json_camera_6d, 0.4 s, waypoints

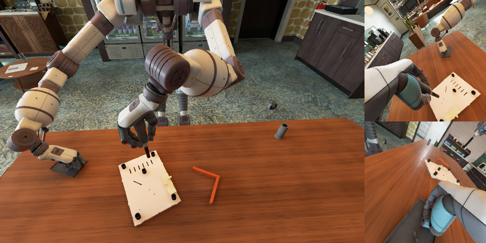R -533 230 828, 2 73 68, 100 5 -8, 0, tips 24 50 133, 28 68 135, 9 54 83. L -126 55 535, 11 73 67, 94 -29 16, 19, tips 21 -38 152, 33 -80 154, 8 -74 155. Base. Camera 1487, -2 -73 -68
{"right": {"position": [-0.533, 0.230, 0.828], "rotation": [0.090, -0.678, 0.730, 0.996, 0.045, -0.081], "gripper": 0.000, "thumb": [0.024, 0.050, 0.133], "index": [0.028, 0.068, 0.135], "middle": [0.009, 0.054, 0.083]}, "left": {"position": [-0.126, 0.055, 0.535], "rotation": [-0.308, -0.618, 0.723, 0.945, -0.287, 0.158], "gripper": 0.019, "thumb": [0.021, -0.038, 0.152], "index": [0.033, -0.080, 0.154], "middle": [0.008, -0.074, 0.155]}, "base": [0.000, 0.000, 0.000]}

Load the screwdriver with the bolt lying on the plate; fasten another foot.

{"right": {"position": [-0.533, 0.230, 0.828], "rotation": [0.097, -0.677, 0.730, 0.995, 0.050, -0.086], "gripper": 0.003, "thumb": [0.024, 0.041, 0.133], "index": [0.026, 0.078, 0.135], "middle": [0.009, 0.054, 0.088]}, "left": {"position": [-0.126, 0.054, 0.535], "rotation": [-0.315, -0.615, 0.723, 0.943, -0.288, 0.166], "gripper": 0.004, "thumb": [0.026, -0.068, 0.141], "index": [0.031, -0.057, 0.145], "middle": [0.009, -0.066, 0.151]}, "base": [0.000, 0.000, 0.001]}
